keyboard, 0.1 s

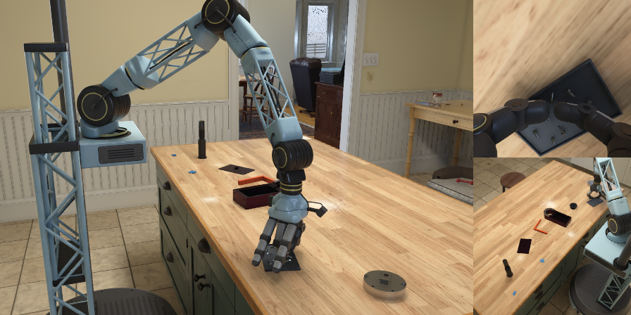R 146 579 1121, -1 100 0, -55 0 -83, 4, tips 0 -15 158, 30 125 157, 0 12 160, -30 125 156. Camera 1362, 0 26 96, 100 0 0

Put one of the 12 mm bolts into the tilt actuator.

> x1
